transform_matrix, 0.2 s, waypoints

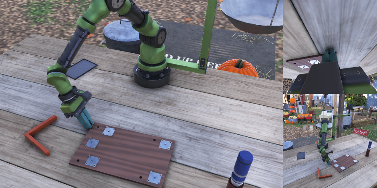R 379 -117 777, -2 39 -92, -100 -5 0, 6. Camera 966 331 1502, -72 -29 -64, -36 93 -1
matrix: 0.042 -0.999 -0.021 0.379 -0.919 -0.047 0.392 -0.117 -0.392 0.002 -0.920 0.777; gripper: 0.006

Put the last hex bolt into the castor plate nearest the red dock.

matrix: 0.042 -0.999 -0.021 0.379 -0.919 -0.047 0.391 -0.117 -0.392 0.002 -0.920 0.782; gripper: 0.007
